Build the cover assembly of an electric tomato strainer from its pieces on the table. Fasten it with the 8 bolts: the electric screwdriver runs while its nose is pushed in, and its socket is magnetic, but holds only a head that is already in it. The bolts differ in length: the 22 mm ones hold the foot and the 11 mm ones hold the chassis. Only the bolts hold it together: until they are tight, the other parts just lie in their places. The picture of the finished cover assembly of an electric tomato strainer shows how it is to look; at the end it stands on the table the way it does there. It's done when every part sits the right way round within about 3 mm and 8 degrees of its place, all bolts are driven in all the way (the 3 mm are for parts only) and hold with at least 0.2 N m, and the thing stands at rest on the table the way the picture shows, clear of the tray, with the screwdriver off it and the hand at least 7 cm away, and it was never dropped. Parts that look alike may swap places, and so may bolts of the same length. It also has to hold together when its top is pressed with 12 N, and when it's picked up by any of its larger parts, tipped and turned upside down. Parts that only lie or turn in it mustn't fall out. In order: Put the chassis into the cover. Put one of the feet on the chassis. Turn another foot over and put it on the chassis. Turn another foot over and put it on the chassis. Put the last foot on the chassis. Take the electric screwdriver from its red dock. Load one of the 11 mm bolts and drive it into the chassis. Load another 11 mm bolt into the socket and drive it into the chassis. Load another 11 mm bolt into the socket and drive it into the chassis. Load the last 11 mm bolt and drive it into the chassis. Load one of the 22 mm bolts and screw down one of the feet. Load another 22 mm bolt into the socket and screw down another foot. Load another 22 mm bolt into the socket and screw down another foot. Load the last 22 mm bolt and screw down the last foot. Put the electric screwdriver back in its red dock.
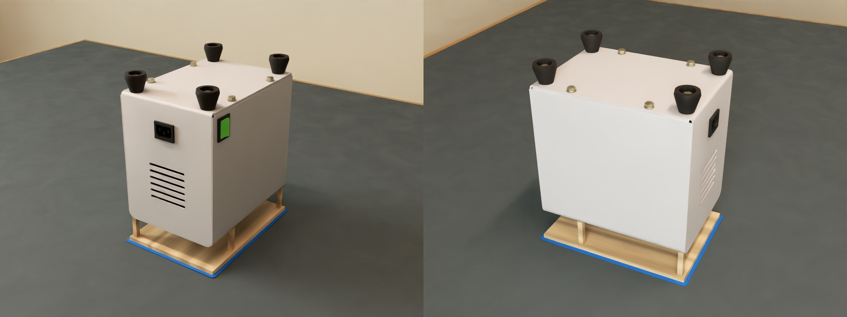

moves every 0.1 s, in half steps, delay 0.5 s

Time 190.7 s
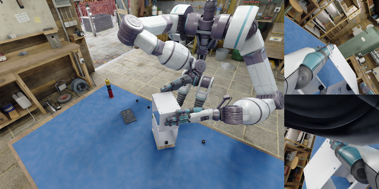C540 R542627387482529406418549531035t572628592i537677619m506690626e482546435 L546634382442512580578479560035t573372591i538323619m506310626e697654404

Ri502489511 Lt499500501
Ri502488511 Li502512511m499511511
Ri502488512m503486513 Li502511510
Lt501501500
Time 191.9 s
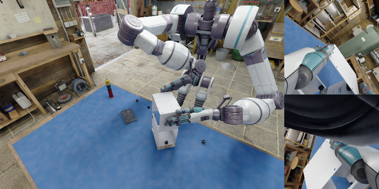C540 R542627387481529406418548531034t572628592i538676620m507689626e482546435 L546634382442512580578479560036t573373592i537323619m506310626e697654404

Rm502486515
Li503513513
Rm502485515 Li503514513m500510511
Ri502489511
Rm501485514 Li502513513
Rm501487513 Li502513513
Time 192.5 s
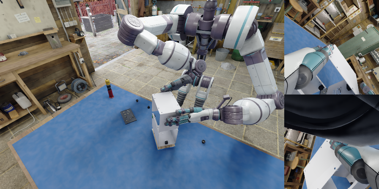C540 R542627387482529406418548531036t572628592i538678619m507690625e482546435 L546634382442512580578479560035t572372592i537323619m506311626e697654404

Ri502490510m501486513 Lm499510510
Li502513513m500509510
hold
hold
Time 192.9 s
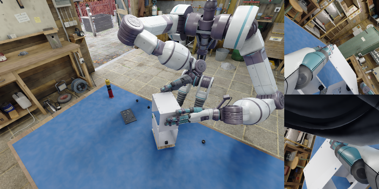C540 R542627387482529406418548531035t572628592i537678619m507690626e482546435 L546634382442512580578479560035t572372592i538324620m507310626e697654404

Lm499511511
Lm499512512
Lm499512511
Lm500509509
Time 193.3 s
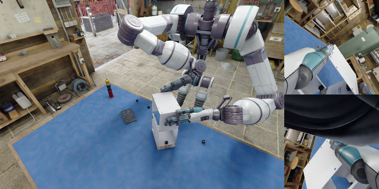C540 R542627387481529406418548531035t572628592i537677620m506689626e482546435 L546634382442512580578479560036t572372592i538323619m506310626e697654404

Lm500510509
Rm502487514
hold
Ri502490510 Lm500511511
hold
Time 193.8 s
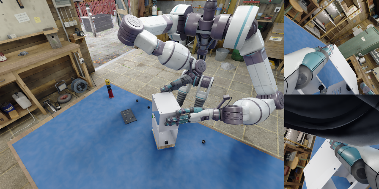C540 R542627387481529406418548531035t572628592i537677620m506689626e482546435 L546634382442512580578479560035t572372592i538323620m506311626e697654404

Rm503486514 Lm500512512
Ri503490510
hold
Rm502486513
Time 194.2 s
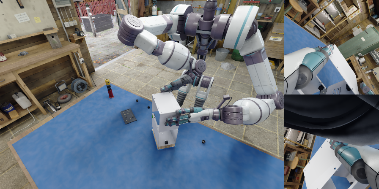C540 R542627387482529406418549531035t572628592i537677619m506690626e482546435 L546634382442512580578479560035t572372592i538323620m506311625e697654404

hold
Rm502486512
Lm500512512
hold
Lt499499500i502512512m500512513
Rm502487513
Lm500511512
Lt500501500m500511511
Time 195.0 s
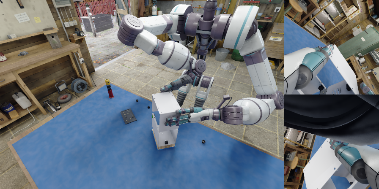C540 R542627387482529406418549531035t572628592i538677619m506689625e482546435 L546634382442512580578479560035t572372592i538323620m506311626e697654404

Rm502486514 Lt501501500
Rm502485515 Lt500501500m500510511
Rm502484516 Lt500499500
Ri502489511 Lm500511511
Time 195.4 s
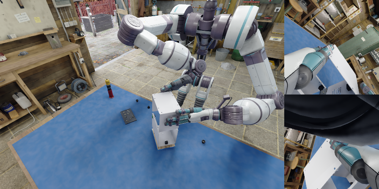C540 R542627387482529406418548531035t572628592i538677619m506690625e482546435 L546634382442512580578479560035t573372592i538323620m506311626e697654404

Rm502485515 Lm500509510
hold
Lm500509509
Lm499511511
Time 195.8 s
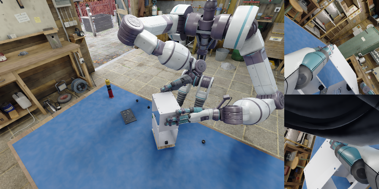C540 R542627387482529406418548531035t572628592i538678619m506690625e482546435 L546634382442512580578479560036t573373592i538323619m506310626e697654404

hold
Li501513512m499510510
Lm500511510
Ri502490511
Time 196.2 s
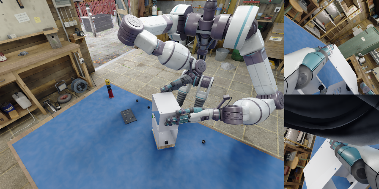C540 R542627387482529406418548531035t572628592i538677619m507690626e482546435 L546634382442512580578479560035t572372591i538322619m507310625e697654404

hold
Li502513512m500511511
Ri502490510 Lm500512512
Ri502491509 Li502513513
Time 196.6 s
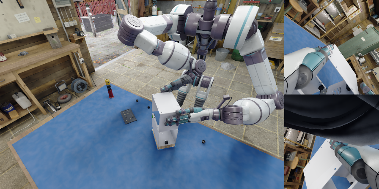C540 R542627387482529406418548531035t572628592i538677619m506690626e482546435 L546634382442512580578479560035t572372591i537323619m506310626e697654404

Li502512512
Ri502490510
hold
hold
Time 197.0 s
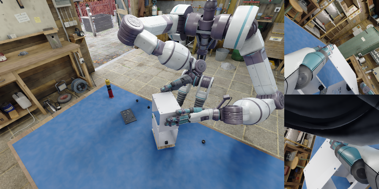C540 R542627387482529406418548531035t572628592i538677620m506690626e482546435 L546634382442512580578479560034t572372591i537323619m506311626e697654404

Li502513513m501512513
hold
Rm501485515 Li502512513m501512512
Li502512512m501511512
hold
Li502511511m501511511
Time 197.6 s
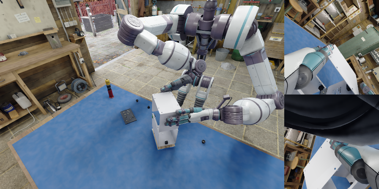C540 R542627387482529406418548531035t572628592i538677619m506690626e482546435 L546634382442512580578479560034t572372591i537323620m506311626e697654404

Li502512512m500510510
hold
Ri503490510m502485515 Lm500511511
Li502512512
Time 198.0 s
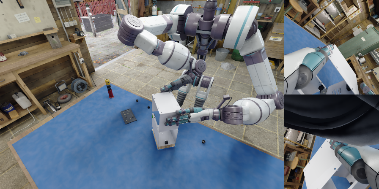C540 R542627387482529406418548531035t572628592i537677619m506690626e482546435 L546634382442512580578479560035t572372591i538323620m506310626e697654404

hold
Rm502486514
Lm500512511
hold
Rm502486513 Li502512511
hold
Li502512511m500512512
hold
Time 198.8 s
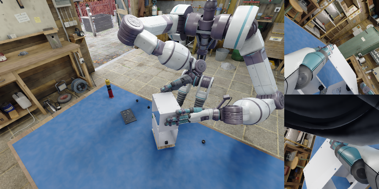C540 R542627387482529406418548531035t572628592i537677620m506690626e482546435 L546634382442512580578479560035t572372591i538323620m506310626e697654404

Li502512512
Rm502486514
Ri503490509 Lm500512513
hold
Lm500512512
Ri503489511 Li502512512
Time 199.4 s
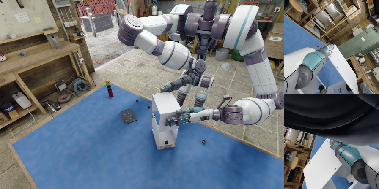C540 R542627387482529406418548531035t572628592i538677619m506689626e482546435 L546634382442512580578479560034t572372591i538323619m506311626e697654404

Ri503491510 Lm500512512
hold
Ri503489511
Ri503490511 Li502511511
hold
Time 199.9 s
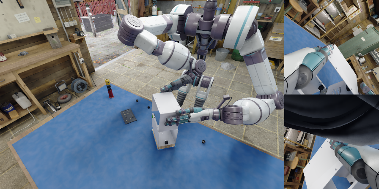C540 R542627387482529406418548531035t572628592i538677619m507690625e482546435 L546634382442512580578479560035t572372591i538323619m506310626e697654404

Ri502490511 Lm500512512
Rm501485515
Ri502490510
Ri502489510
Rm501484515
hold
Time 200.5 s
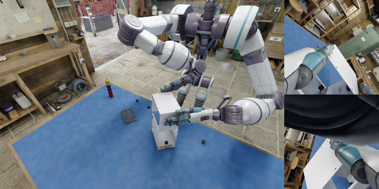C540 R542627387482529406418548531035t572628592i538678619m507690625e482546435 L546634382442512580578479560035t572372591i538323619m506310626e697654404

hold
Ri502490510
Rm501486513 Lm500512511
Ri502490511
hold
